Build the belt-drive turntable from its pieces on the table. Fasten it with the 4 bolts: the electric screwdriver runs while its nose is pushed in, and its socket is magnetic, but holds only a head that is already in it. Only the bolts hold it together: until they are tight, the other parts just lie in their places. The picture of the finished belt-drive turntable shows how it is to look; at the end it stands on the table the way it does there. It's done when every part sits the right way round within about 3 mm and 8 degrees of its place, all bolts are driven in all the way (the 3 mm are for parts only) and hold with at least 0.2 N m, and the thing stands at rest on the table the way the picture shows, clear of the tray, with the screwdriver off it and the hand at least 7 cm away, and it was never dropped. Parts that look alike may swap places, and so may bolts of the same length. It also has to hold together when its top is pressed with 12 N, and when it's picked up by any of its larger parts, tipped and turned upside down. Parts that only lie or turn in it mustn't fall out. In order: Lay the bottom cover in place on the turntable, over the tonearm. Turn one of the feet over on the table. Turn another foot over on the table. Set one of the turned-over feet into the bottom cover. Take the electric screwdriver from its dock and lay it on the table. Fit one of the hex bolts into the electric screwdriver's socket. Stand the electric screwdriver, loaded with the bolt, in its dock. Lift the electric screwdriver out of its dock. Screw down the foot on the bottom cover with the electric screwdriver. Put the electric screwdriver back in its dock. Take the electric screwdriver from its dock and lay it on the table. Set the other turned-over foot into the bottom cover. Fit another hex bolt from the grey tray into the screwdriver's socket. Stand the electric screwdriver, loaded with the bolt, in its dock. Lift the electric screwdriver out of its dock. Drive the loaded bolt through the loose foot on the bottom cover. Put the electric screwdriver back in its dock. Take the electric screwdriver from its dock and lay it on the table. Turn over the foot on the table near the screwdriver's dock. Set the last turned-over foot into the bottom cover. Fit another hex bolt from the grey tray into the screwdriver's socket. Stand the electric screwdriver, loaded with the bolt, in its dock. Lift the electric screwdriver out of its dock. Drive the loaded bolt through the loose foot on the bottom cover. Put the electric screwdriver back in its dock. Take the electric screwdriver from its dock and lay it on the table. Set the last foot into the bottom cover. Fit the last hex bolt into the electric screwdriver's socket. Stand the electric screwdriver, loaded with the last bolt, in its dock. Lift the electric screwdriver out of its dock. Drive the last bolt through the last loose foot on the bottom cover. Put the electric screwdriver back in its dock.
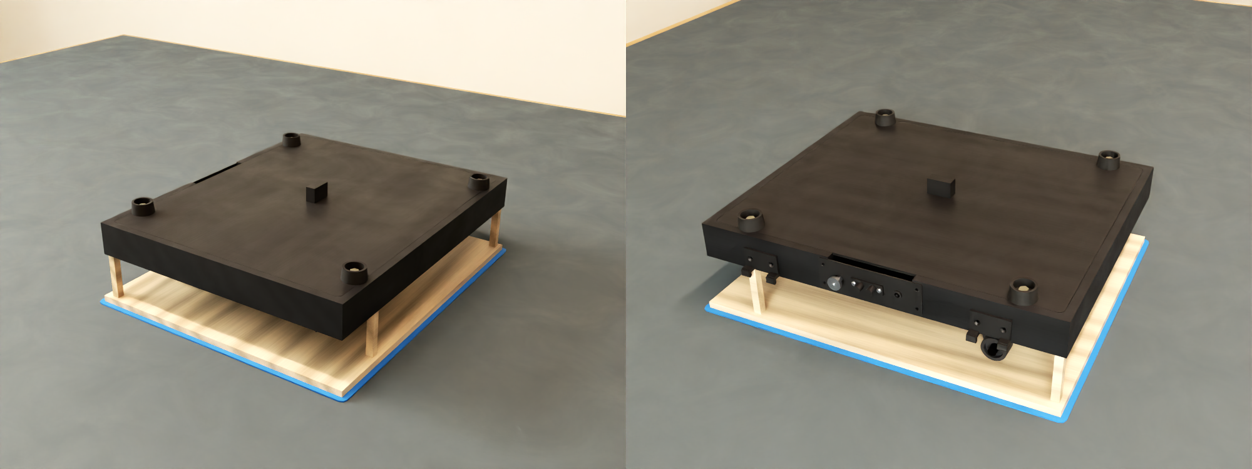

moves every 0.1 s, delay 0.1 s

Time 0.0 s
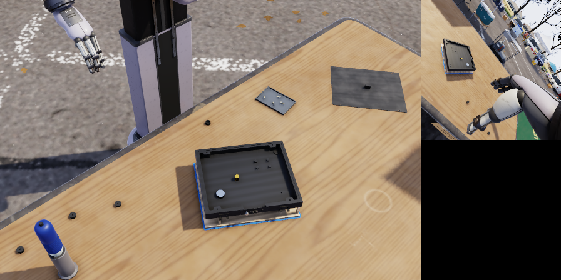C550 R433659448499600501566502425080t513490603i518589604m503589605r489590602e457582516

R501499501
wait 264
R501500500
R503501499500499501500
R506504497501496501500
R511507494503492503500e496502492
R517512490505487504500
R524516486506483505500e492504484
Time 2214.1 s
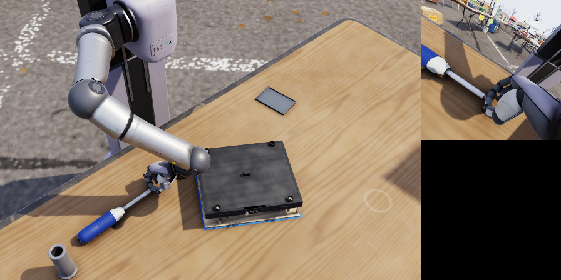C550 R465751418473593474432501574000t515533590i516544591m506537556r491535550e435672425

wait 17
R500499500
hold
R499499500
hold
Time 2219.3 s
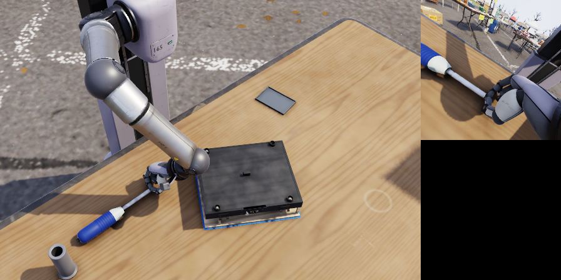C550 R464752417473593474432501574000t515533590i516544591m506537556r491535550e446661429

hold
hold
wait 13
Ri500497499
hold
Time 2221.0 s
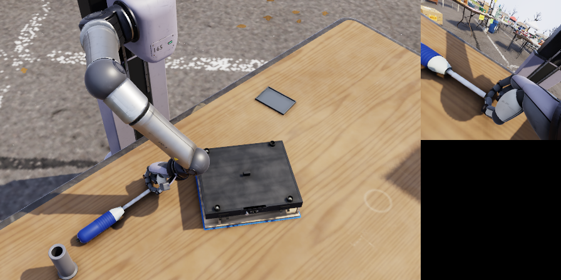C550 R464752417473593474432501574000t515533590i516544591m506537556r491535550e446661429

hold
hold
hold
hold
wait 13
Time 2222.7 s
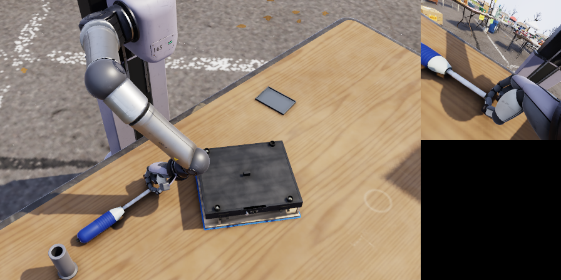C550 R464752417473593474432501574000t515533591i516544592m506537556r491535550e446661429

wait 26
R499499501
hold
R499499502
R499499502
R499499502
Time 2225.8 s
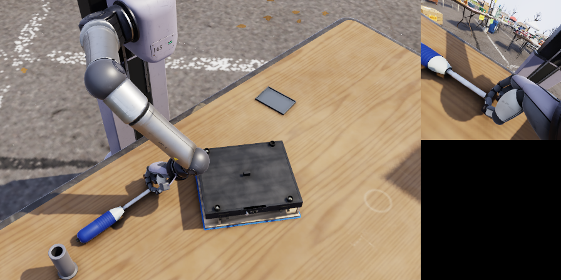C550 R464752418473593474432501574000t515533591i516544592m506537556r491535550e446660429

R499499502
R499498502
R498498502
hold
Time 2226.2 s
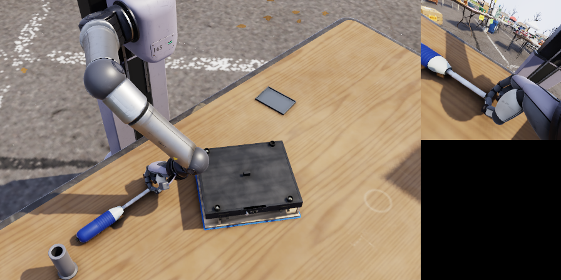C550 R464752418473593474432501574000t515533591i516544592m506537556r491535550e445660429

R499499502
R499499502
hold
R499499502
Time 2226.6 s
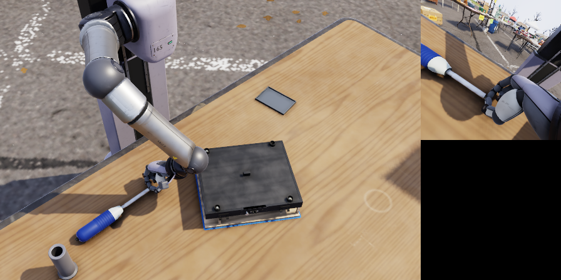C550 R463752418473593474432501574000t515533591i516544592m506537556r491535550e445660429

hold
hold
hold
R500500501
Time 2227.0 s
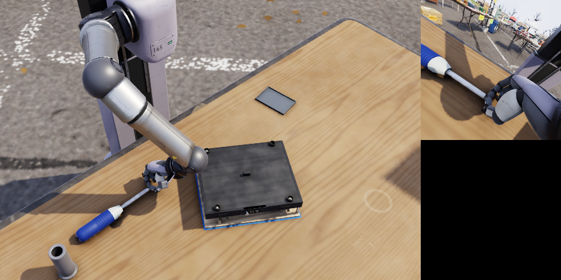C550 R463752419473593474432501574000t515533591i516544592m506537556r491535550e445660429

hold
hold
hold
hold
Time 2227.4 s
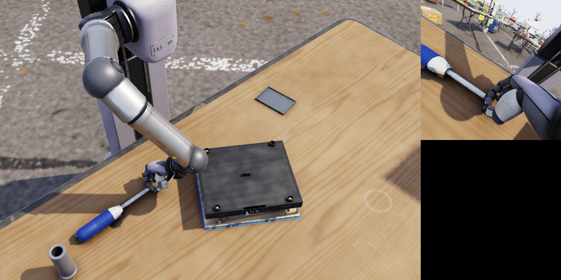C550 R463752419473593474432501574000t515533591i516544592m506537556r491535550e445660429

hold
Re523484511
R500499501
hold
hold
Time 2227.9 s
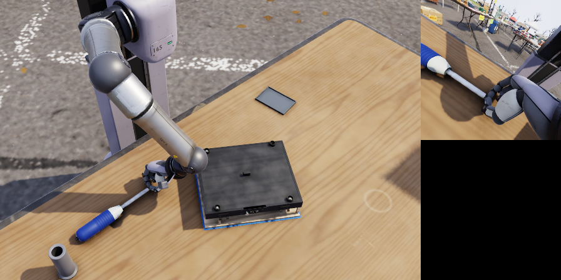C550 R463752419473593474432501574000t515533591i516544592m506537556r491535550e450656431

hold
hold
hold
hold
hold
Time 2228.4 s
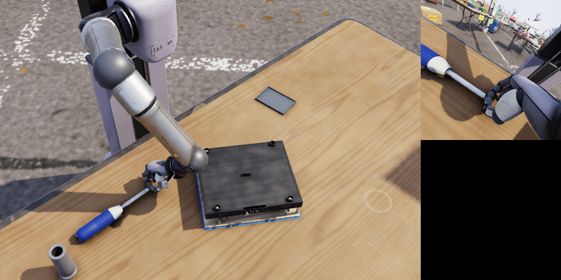C550 R463752419473593474432501574000t515533591i516544592m506537556r491535550e451656432

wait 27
Rt500503498
hold
hold
hold
hold
hold
R500499502
R499499502
hold
R499499502
